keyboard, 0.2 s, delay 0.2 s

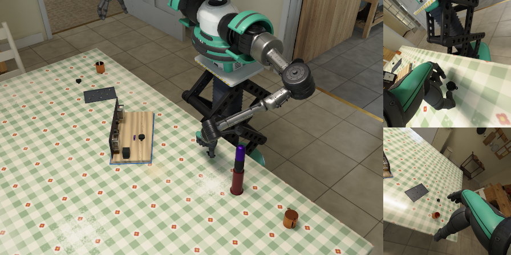R -364 751 1752, 0 100 0, -83 0 -56, 96, tips 15 -12 123, 21 106 124, 4 106 125, -13 107 122, -28 104 102. L 68 1052 1136, 0 100 0, 10 0 -100, 22, tips 17 -21 106, 17 -73 108, 6 -44 74, -10 -40 66, -21 -39 59. Base. Camera 1069, 0 63 77, 100 1 0

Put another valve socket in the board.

L> f1
